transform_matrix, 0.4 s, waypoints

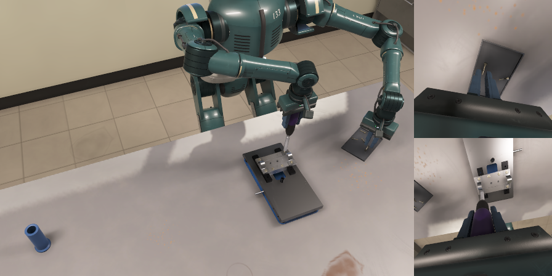R 421 -10 211, -7 0 -100, 1 -100 0, 35. L 479 323 33, 0 -1 -100, -86 -51 1, 11. Base. Camera 1119 -560 1091, -62 23 -75, 35 94 0
right matrix: 0.997 0.010 -0.072 0.421 0.010 -1.000 0.001 -0.010 -0.072 -0.002 -0.997 0.211; gripper: 0.035
left matrix: 0.506 -0.863 -0.004 0.479 -0.863 -0.506 -0.006 0.323 0.003 0.006 -1.000 0.033; gripper: 0.011
base: 0.000 0.000 0.000

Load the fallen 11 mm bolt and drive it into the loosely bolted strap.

right matrix: 0.997 0.010 -0.071 0.422 0.010 -1.000 0.002 -0.010 -0.071 -0.003 -0.997 0.213; gripper: 0.000
